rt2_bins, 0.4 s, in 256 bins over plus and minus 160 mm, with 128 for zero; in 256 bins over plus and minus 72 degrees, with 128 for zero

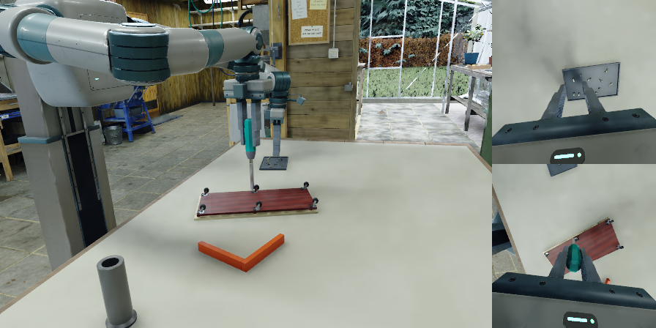R 575 -15 925, 0 0 -100, 96 -28 0, 28. L 556 339 796, -6 -1 -100, 19 -98 0, 41. Base. Camera 882 -897 1156, -33 89 -30, 94 33 -5

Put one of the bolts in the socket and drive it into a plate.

0 128 129 125 128 128 128 255 128 128 128 128 128 128 173 128 128 128
